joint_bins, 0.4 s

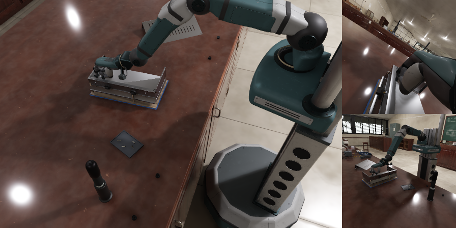R joints -18 72 74 -28 13, 770 260 91, 37 27 -89, 90 11 41, 0, tips 21 44 80, 16 55 127, 6 43 74. Torso joints 706. Base. Camera 12 847 944, 34 -53 -78, -84 -54 -1

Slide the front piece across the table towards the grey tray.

127 128 129 128 128 0 128 128 128 129 125 127 128 128 128 128 128 128 128
